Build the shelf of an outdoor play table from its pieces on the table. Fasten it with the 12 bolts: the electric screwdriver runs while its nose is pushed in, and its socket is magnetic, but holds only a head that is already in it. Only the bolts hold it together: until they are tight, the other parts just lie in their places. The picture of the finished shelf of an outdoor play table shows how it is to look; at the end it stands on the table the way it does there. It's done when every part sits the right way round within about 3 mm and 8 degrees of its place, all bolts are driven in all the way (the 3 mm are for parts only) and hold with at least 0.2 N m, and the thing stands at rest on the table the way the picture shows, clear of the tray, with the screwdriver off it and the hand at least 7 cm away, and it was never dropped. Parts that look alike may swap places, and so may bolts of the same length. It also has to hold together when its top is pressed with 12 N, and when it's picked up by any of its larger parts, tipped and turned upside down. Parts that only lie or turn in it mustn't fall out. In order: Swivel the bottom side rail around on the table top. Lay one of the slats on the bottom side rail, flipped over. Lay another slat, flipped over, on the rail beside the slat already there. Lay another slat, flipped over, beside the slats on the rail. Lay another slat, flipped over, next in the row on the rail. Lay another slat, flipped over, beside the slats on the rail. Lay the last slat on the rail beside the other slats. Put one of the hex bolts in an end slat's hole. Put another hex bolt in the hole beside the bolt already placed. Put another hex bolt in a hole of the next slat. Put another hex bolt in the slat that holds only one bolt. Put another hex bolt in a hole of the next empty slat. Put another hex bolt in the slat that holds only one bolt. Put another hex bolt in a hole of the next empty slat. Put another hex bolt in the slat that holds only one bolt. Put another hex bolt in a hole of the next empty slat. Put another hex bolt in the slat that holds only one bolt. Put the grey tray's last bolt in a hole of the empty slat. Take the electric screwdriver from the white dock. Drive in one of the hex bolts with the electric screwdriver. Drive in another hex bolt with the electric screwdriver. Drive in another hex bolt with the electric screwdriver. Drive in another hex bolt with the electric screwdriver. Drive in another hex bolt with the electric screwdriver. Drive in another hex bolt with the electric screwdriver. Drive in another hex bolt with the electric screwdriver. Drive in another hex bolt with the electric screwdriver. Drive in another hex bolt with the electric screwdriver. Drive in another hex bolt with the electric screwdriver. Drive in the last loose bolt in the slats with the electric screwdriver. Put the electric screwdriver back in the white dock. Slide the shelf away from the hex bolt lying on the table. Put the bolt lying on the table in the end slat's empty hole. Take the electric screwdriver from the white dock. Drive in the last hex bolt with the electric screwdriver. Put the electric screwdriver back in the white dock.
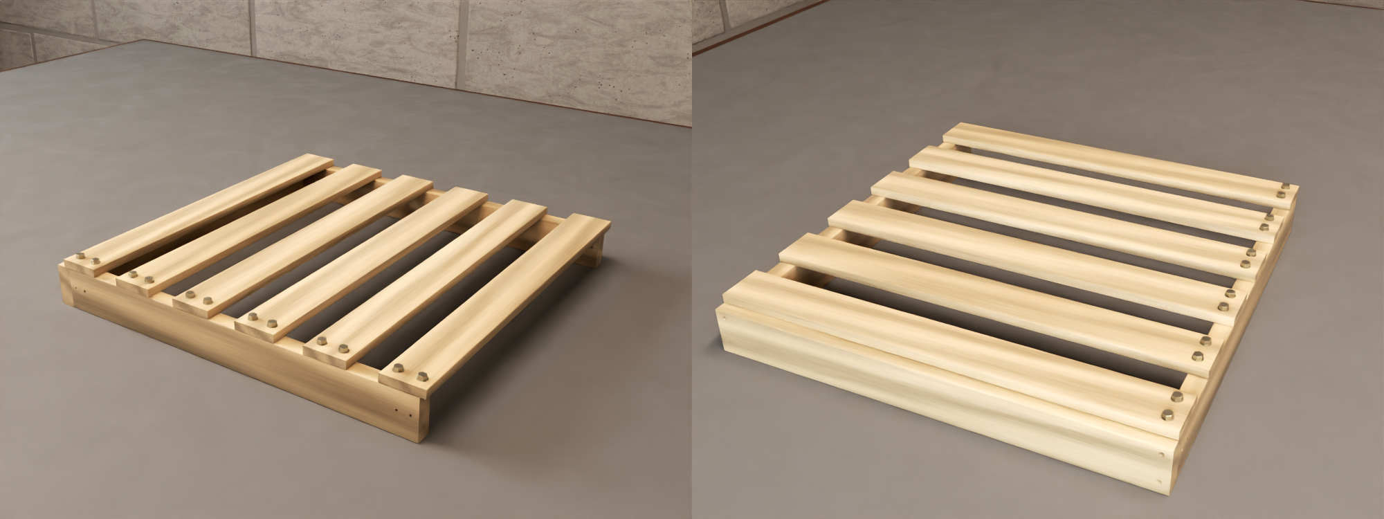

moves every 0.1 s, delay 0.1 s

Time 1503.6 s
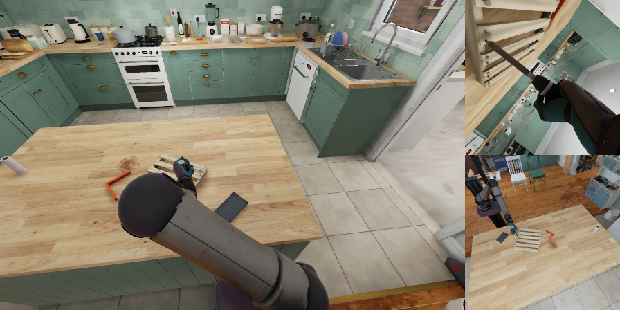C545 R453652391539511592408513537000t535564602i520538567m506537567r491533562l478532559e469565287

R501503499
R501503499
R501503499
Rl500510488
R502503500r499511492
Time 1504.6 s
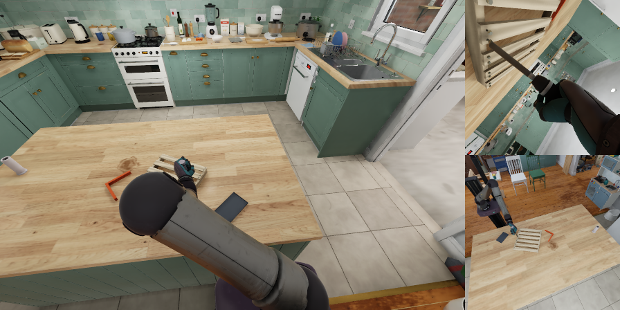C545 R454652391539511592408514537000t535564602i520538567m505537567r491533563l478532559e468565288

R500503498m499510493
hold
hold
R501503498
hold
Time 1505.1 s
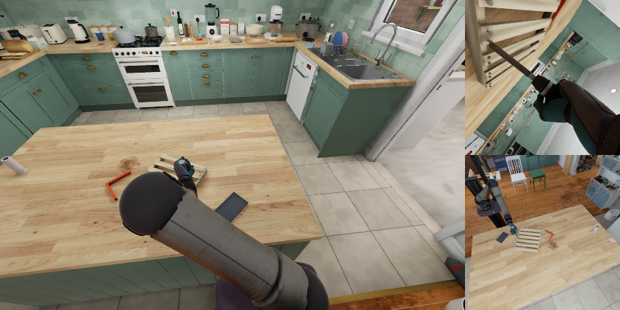C545 R453653391539511592408514537000t535564602i520538567m505537567r491533563l478532559e468565288

Rm500510492
R500503499
hold
hold
Rm500509492
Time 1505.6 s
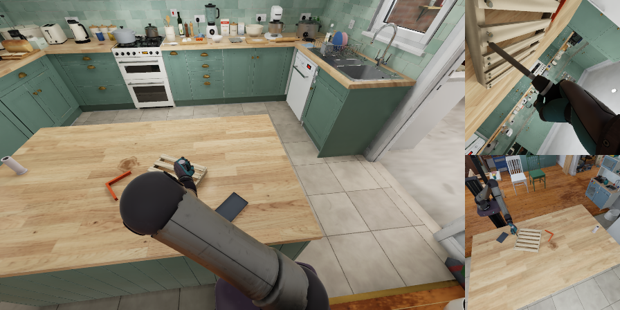C545 R453653391538512592408514537000t535564602i520538567m505537567r491533563l478532560e468565288

R501502499
R501503499r499510491
hold
hold
R501503499
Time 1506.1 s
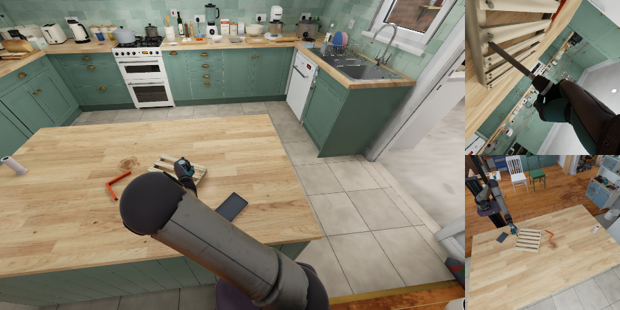C545 R453653391538512592408514537000t535564602i520538567m505537567r491533562l478532560e468565288

hold
hold
R501503499
hold
Rm501510492
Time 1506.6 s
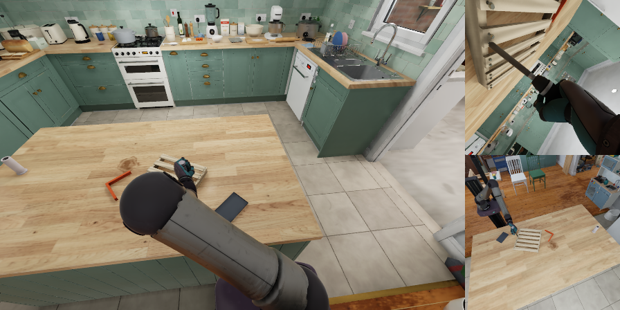C545 R453654391538512592408514537000t535564602i520538567m505537567r491533562l478532560e468565288

R501503499
hold
R501503499
hold
R501503499m499509492
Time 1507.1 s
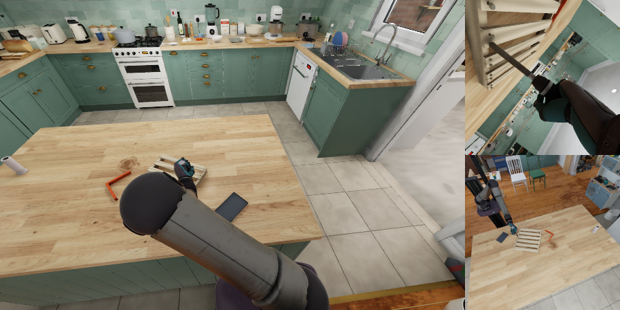C545 R453654391538512592408514537000t535564602i520538567m506537567r491533562l478532560e468566289

hold
R501503499
hold
R501503499r498510492
hold
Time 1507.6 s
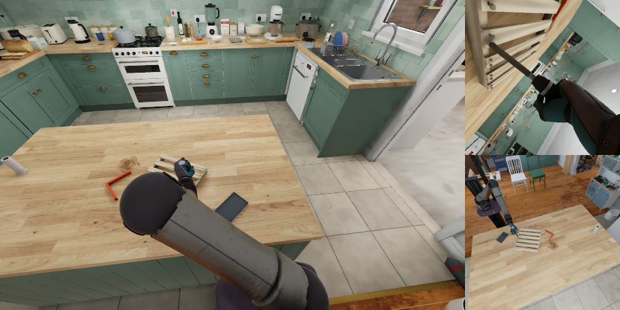C545 R453654391538512592408514537000t535564602i520538567m505537567r491533562l478532560e468566289

R501503499
Ri500509491
R501503499
hold
Rr499510492
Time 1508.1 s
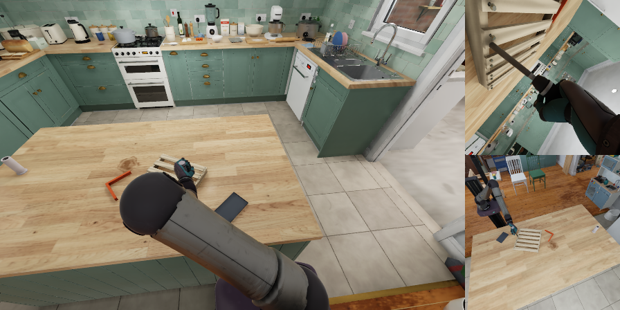C545 R453654391538512592408514537000t535564602i520538567m505537567r490533563l478532560e468566289

hold
hold
Ri501508490
hold
hold
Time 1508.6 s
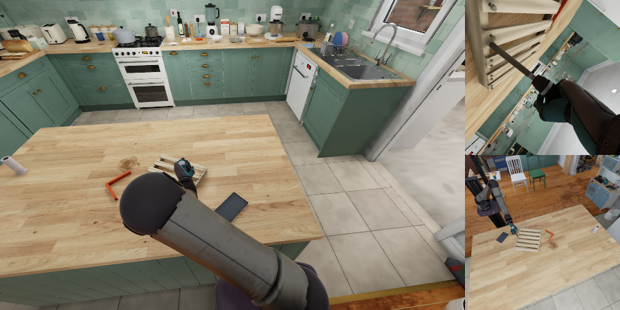C545 R453654391538512592408514537000t535564602i520538567m505537567r490533563l478532560e468566289

R502503499
hold
Rr500510492
R501503499
Rm501510492
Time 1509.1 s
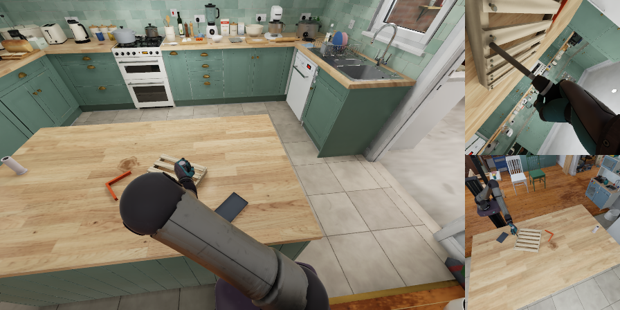C545 R453654391538512592408514537000t535564602i520538567m505537567r491533563l478532560e468566289

hold
Ri501508490r499510491
hold
R502502499501501500500m500509492e490510492
hold
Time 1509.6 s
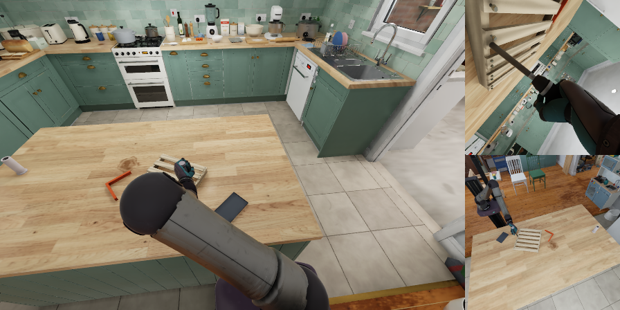C545 R453655391538512592408514537000t535564602i520538567m506537567r491533562l478532560e467566288

R501503499
Rm499509492r498510491
hold
hold
hold
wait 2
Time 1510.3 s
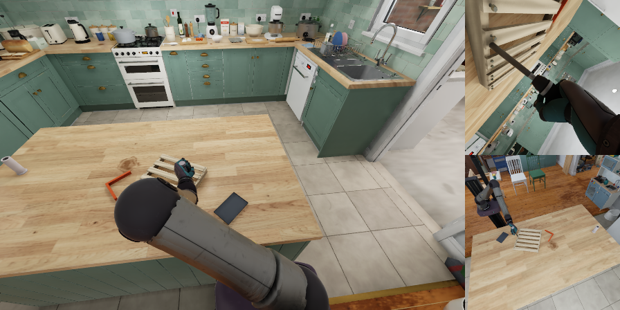C545 R453655391539512591408514537000t535564602i520538567m505537567r490533562l478532560e466567287

hold
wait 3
R501502498r499510492
R502501499500500500500
R503501501498500501500
R505502505495501503500
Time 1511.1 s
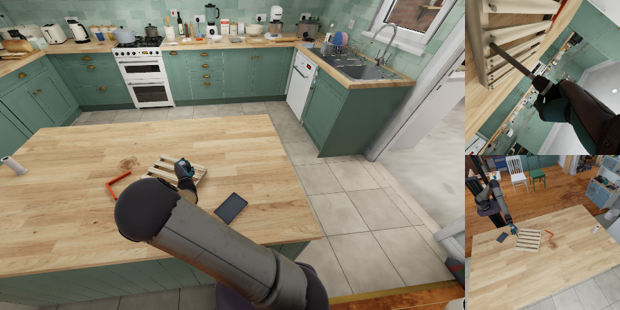C545 R453654391538513591408514537000t535564602i520538567m505537567r491533563l478532560e466567287

R507505511490501505500m500509492
R509509516486500507500
R510512520482500508500
R510513521481500508500
R510515520481500508500
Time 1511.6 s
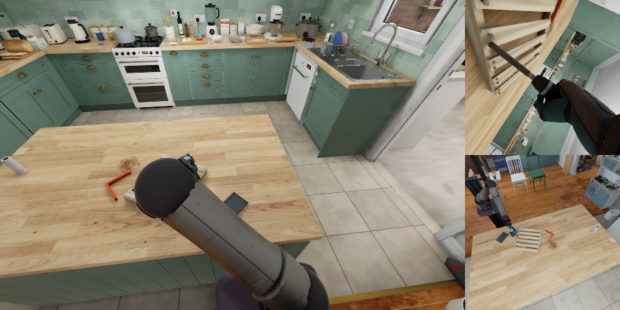C545 R457659399537536586407513534000t535564602i520538567m505537567r491533563l478532560e475562297

R509514519482500508500
R509512516484500507500l500510487
R507506511489500506500
R504498505
R501490499501500501500r499510491
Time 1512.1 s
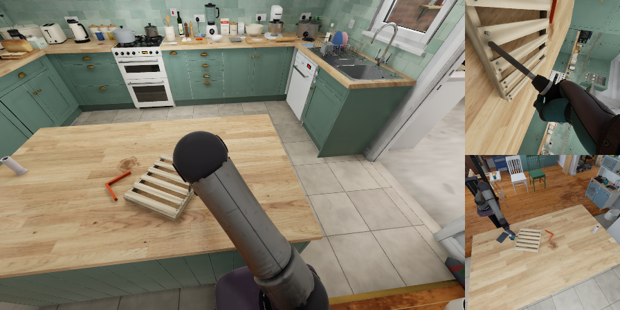C545 R460665405533556576406511532000t535564602i520538567m505537567r491533563l478532559e486559308

R497484492506500498500
R495482485510500496500
R493480479515500494500
R491479474518500493500
R490481471519500492500
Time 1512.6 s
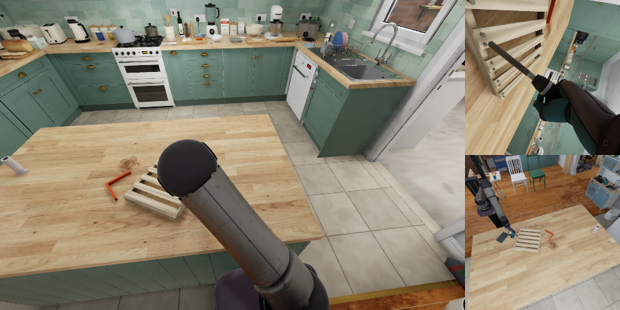C545 R457657399535541584407512534000t535564602i520538567m505537567r491533562l478532559e478558296

R490483470519500491500
R491486472518501492500
R491488475516501493500
R494491481512501495500
R497494487507500497500l499510488
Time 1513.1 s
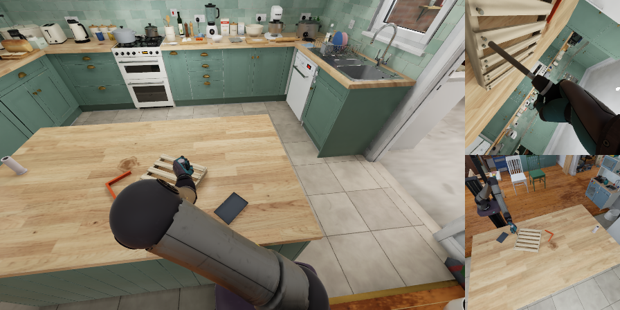C545 R453650388538516591408513537000t535564602i520538567m505537567r491533562l478532559e469563283

hold
R500498498501500500500
hold
Rr499510492
hold
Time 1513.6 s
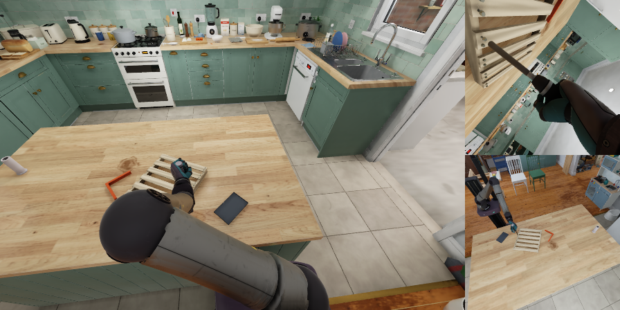C545 R452649386539510592408513537000t535564602i520538567m505537567r491533562l478532559e466565279

hold
hold
hold
hold
hold
hold
hold
hold
hold
Rl500510488
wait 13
Rr498510492
Ri500508490
hold
hold
hold
hold
hold
hold
hold
Ri501508490
hold
Rr499511492
hold
hold
hold
R501499499
R501501499500500500500
R500502498
R500502498
R500501499500500500500r499510492
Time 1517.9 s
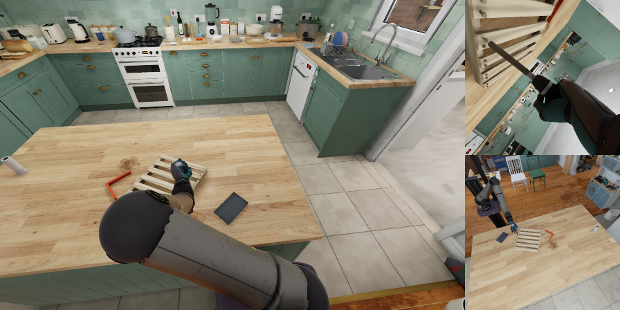C545 R452650386539510592408513537000t535564602i520538567m505537567r491533563l478532559e466565279

hold
hold
Rl499510489
hold
hold
hold
hold
hold
Rl500510488
hold
hold
Rr499510491
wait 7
Ri501508489
hold
hold
hold
hold
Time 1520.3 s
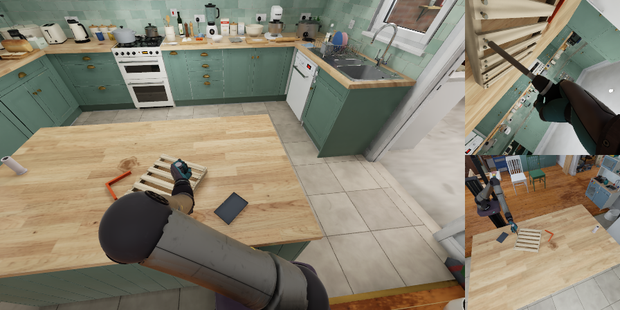C545 R452650386539510592408513537000t535564602i520538567m505537567r490533562l478532560e465566279

hold
hold
Rl499509488
hold
hold
Ri500508490
Rr498510492
hold
hold
Rl500510487
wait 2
Rr499510492
Rm500510492
Ri501508490
R502500499
R502502499
R502503499
R501503499
R501503499
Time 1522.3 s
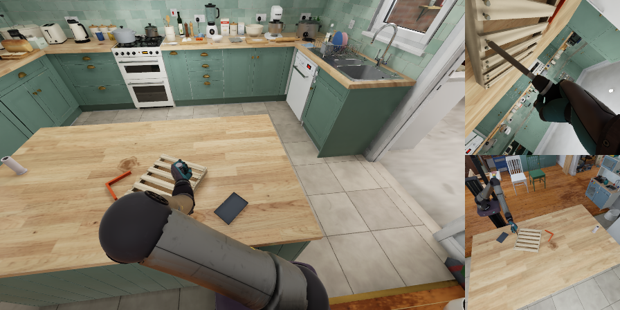C545 R452651386539510592408513537000t535564602i520538567m506537567r491533562l478532559e465567279

R501503499l500510488
R501504500
R501504500
hold
R501502500
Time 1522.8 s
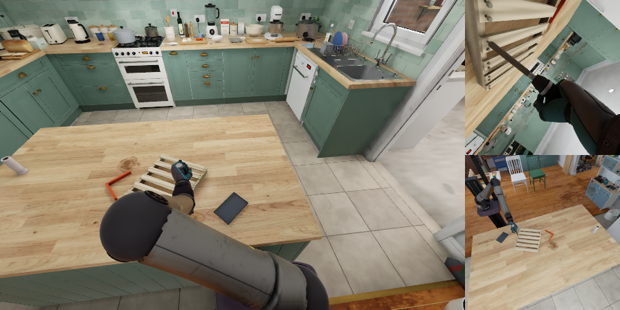C545 R452652387539510592408513537000t535564602i520538567m506537567r490533562l478532559e464567280

R501503500
R502502500
R502503500
Rr499510492
hold
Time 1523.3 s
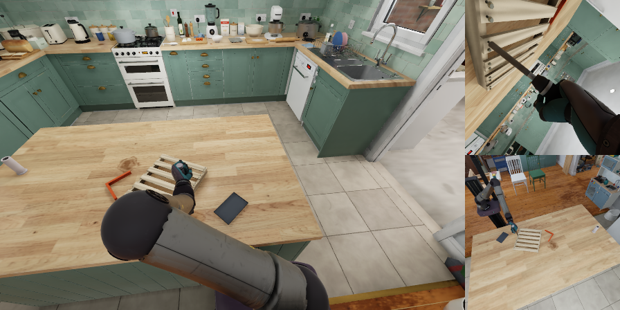C545 R452653387539511592408513537000t535564602i520538567m506537567r491533562l478532559e464567281

hold
R501503499
hold
hold
hold
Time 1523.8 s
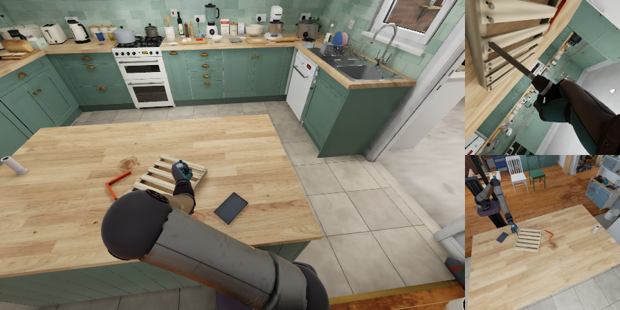C545 R452653387539511592408513537000t535564602i520538567m506537567r491533562l478532559e464568281

hold
R501503499
hold
hold
Rl499510488
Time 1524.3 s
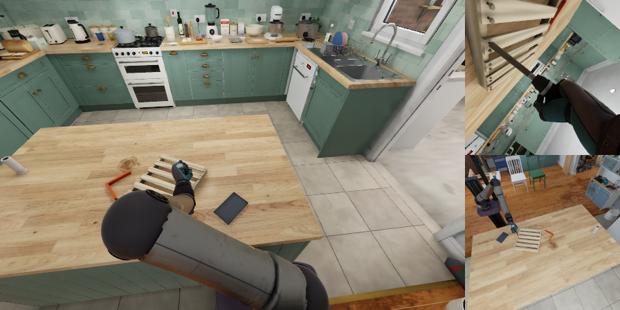C545 R452653387539511592408513537000t535564602i520538567m506537567r491533562l478532559e464568281

R501503499
hold
hold
hold
R501503499
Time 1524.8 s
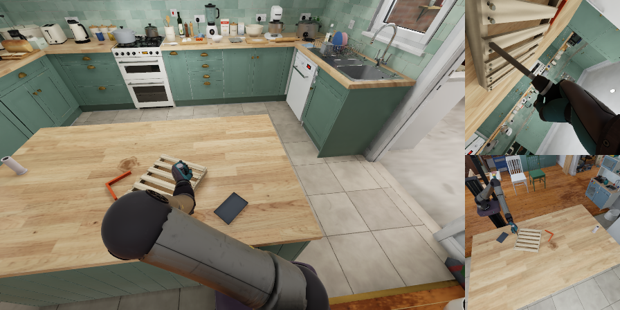C545 R452654387539511592408513537000t535564602i520538567m506537567r491533562l478532559e464568281

Rl500510488
hold
R501503499
hold
hold
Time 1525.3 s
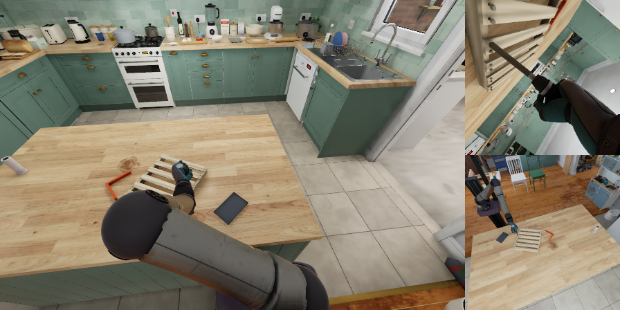C545 R452654387539511592408513537000t535564602i520538567m506537567r491533562l478532559e464568281

hold
R501503499
hold
hold
hold
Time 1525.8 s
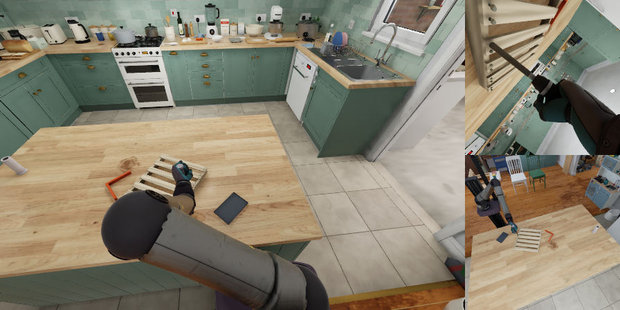C545 R452654387539511592408513537000t535564602i520538567m506537567r491533562l478532559e464568281

R501503499
hold
Rr500510491
R501503499m499510493
hold
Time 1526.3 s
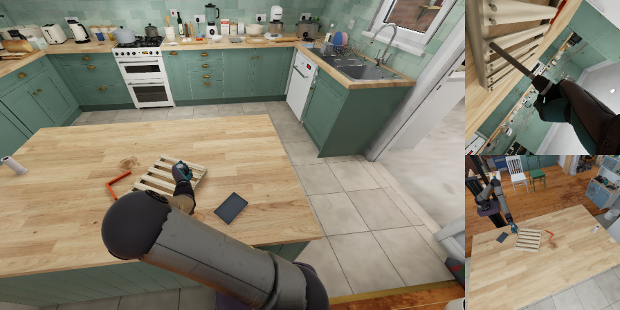C545 R452654387539511592408513537000t535564602i520538567m505537567r491533562l478532559e464568281

hold
Rr499510492
R501503499
hold
hold
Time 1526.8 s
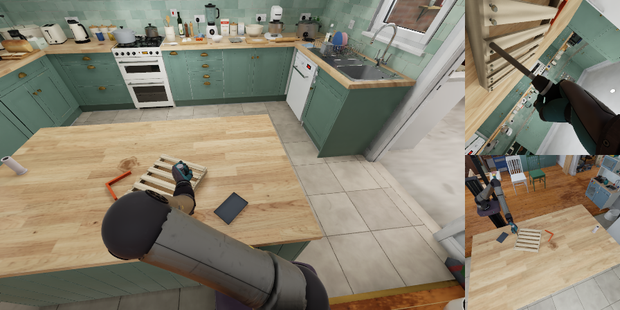C545 R452654387539511592408513537000t535564602i520538567m505537567r491533562l478532559e464568281

Rm500509492
Rr498510492
hold
hold
Rr499510491l500510488
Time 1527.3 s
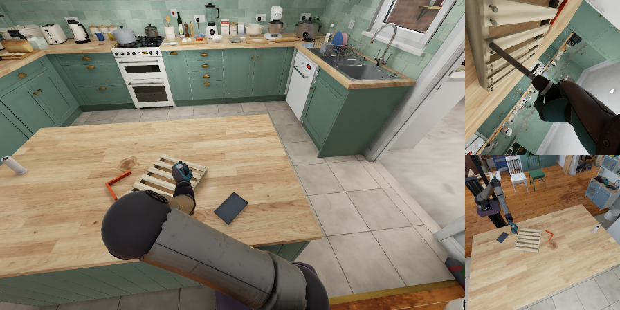C545 R452654387538511592408513537000t535564602i520538567m505537567r490533563l478532560e464568281

hold
R501503499
hold
hold
hold
Rm500509492
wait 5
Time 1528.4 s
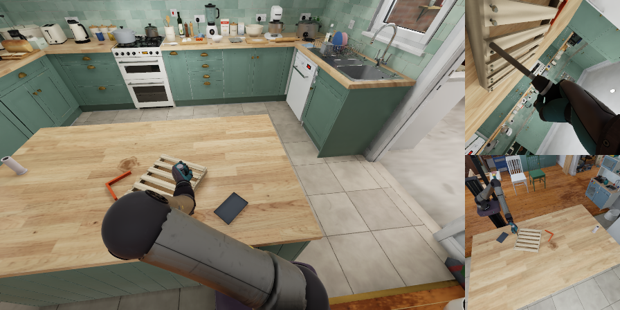C545 R452655387539511592408513537000t535564602i520538567m505537567r491533562l478532560e464569281

R502502499
R502501499501500500500
R504501501499500502500
R506502505495501503500m501509492
R508505511490501505500
R509509516486500506500
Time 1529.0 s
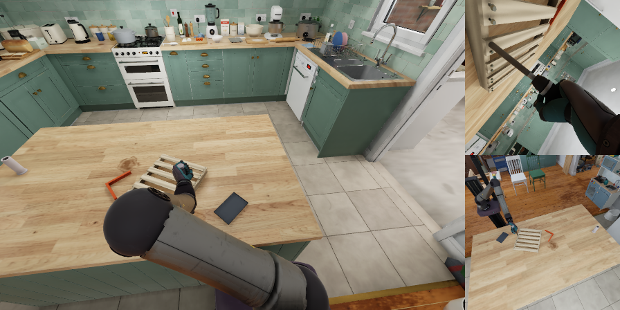C545 R453655388539516591408512537000t535564602i520538567m506537567r491533562l478532560e466566284

R510512520483500508500
R510514521481500508500l499510488
R511515521481500508500m500509492
R510514519482500508500
R509512516484500507500m499509492
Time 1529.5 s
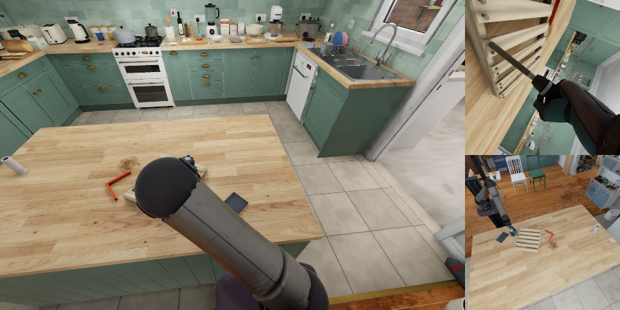C545 R456660396536540584407512534000t535564602i520538567m506537567r491533562l478532560e475561295

R507506511489500505500
R504498505
R501490498500499500500
R497484489506499498500
R494482480511500496500
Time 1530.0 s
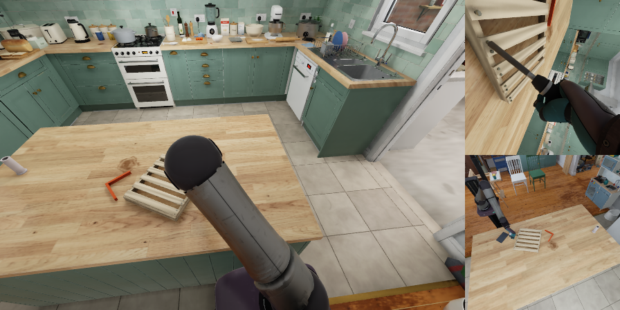C545 R459662400533554577406511533000t535564602i520538567m505537567r491533562l478532560e483558301

R490479473515500494500l500510487
R487480467518500493500
R486481464519500492500
R486484463519501492500e471516451
R487486464518501492500
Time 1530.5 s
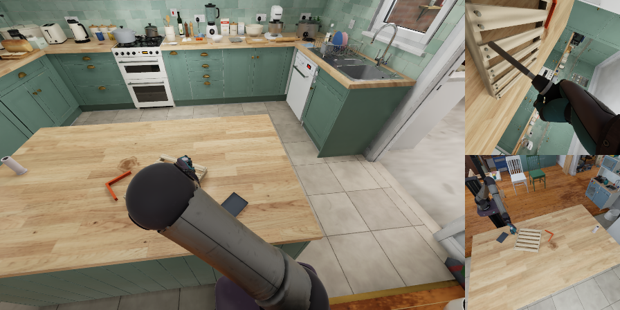C545 R453654388537530588407512535000t535564602i520538567m505537567r491533562l478532559e470561281

R489489469516501493500
R492492476512500495500
R495495485507500497500
hold
R501499497
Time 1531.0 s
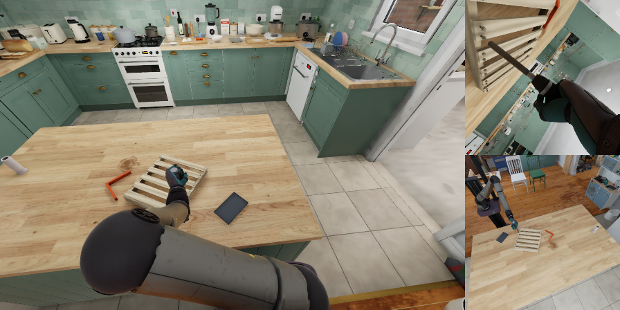C545 R449649377538509592408512537000t535564602i520538567m505537567r491533562l478532559e465565270

Rr499510492l499510488
hold
hold
hold
Rm500510493
hold
Rl500510488
hold
hold
hold
hold
hold
hold
Rm500509492
hold
hold
hold
hold
hold
hold
hold
Rm499510492
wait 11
Ri500509491
hold
Rm500510492
hold
hold
Ri501508490
hold
hold
hold
hold
hold
hold
hold
Rl499510489
hold
hold
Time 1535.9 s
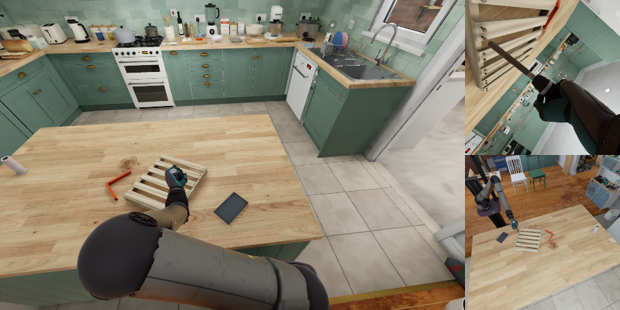C545 R449649377539509592408512537000t535564602i520538567m505537567r491533562l478532560e464565269

hold
Rl500510488
hold
hold
hold
hold
hold
hold
hold
Ri501508489
hold
hold
hold
Rr498510492
hold
hold
hold
Rr499510492
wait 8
Rl499509487
hold
hold
Ri500508490m500510493
hold
hold
Rl500510488
hold
hold
Ri501508490r499510492
Rm500509492
hold
hold
hold
hold
hold
hold
hold
Rr499510491
hold
hold
hold
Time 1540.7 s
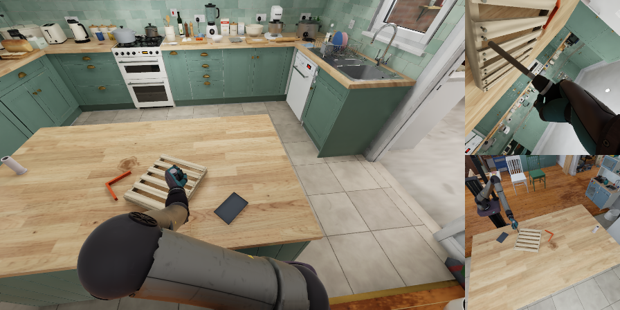C545 R449649377539509592408512537000t535564602i520538567m505537567r491533562l478532559e464565269

hold
hold
Rr499510492
hold
hold
hold
hold
hold
hold
hold
hold
hold
hold
Rm499510493l500510488
hold
hold
hold
hold
hold
hold
hold
Rm500509492
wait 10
Rr498510492
hold
hold
hold
hold
R500499500
R500501501
R499502501499500500500
R500503500l499510489
Rr499511492
R501500500
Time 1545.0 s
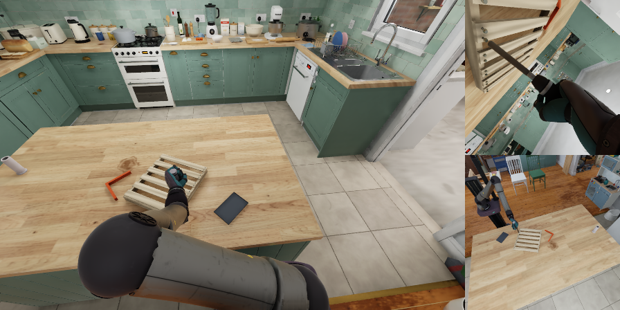C545 R448650377539509592408513537000t535564602i520538567m505537567r490533562l478532560e464566270

R501499500
Rl500510488
hold
hold
Rr499510492
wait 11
Rm500510493
hold
hold
hold
hold
Rr499510491
Rm500509492
hold
hold
hold
hold
hold
hold
R501499499l499509487
R501501498
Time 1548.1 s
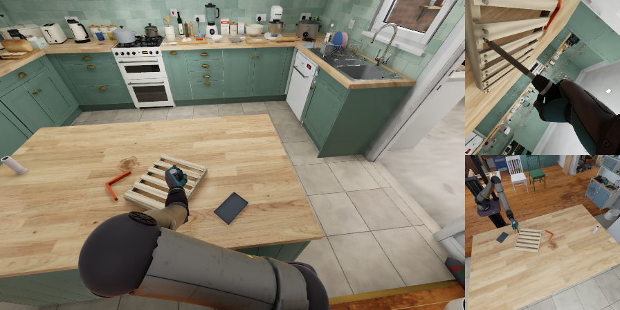C545 R448650377539509592408513537000t535564602i520538567m506537567r491533562l478532560e464566270

R501502498
R501503498
R502503499
R502503499
R502504499m499510492l500510488
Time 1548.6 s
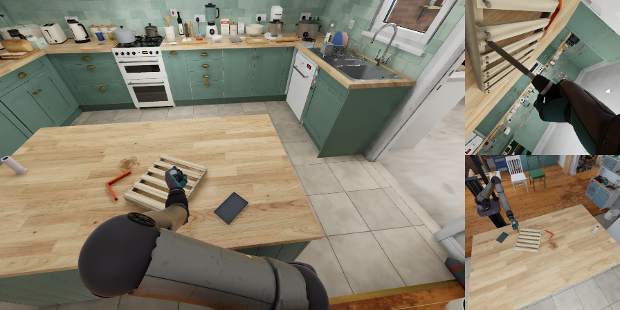C545 R448651377539509592408513537000t535564602i520538567m506537567r491533562l478531559e463567270

R501503500
R501503500
hold
R502503500
Rr499510492
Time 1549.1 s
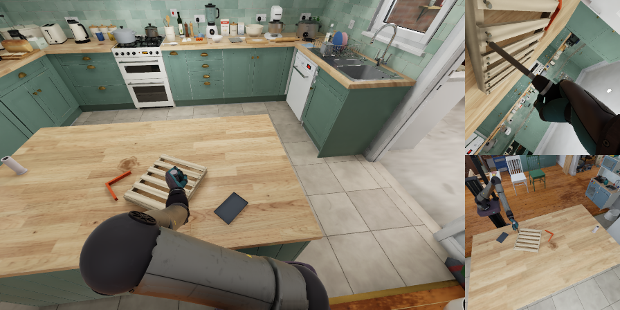C545 R448652378539510592408513537000t535564602i520538567m505537567r491533562l478532559e463567271

hold
R501503499
hold
hold
Rm500510492
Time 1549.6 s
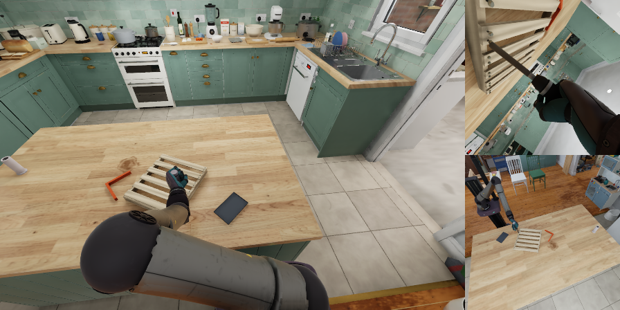C545 R449652378538510592408513537000t535564602i520538567m505537567r491533562l478532559e463567271

hold
hold
R501502499
R501503499
hold
